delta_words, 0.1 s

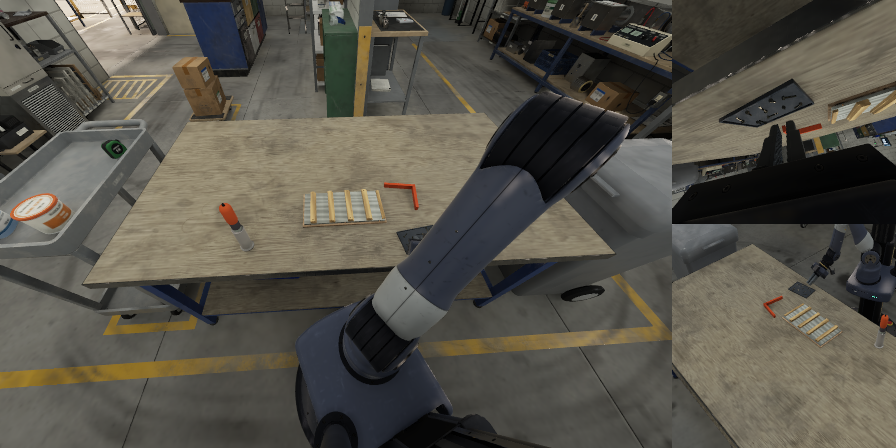R 278 630 411, 9 64 76, -99 0 11, 10. Base. Camera 688, 0 80 61, 100 0 0

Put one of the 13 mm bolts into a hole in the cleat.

R down 17 away 5 B500500500
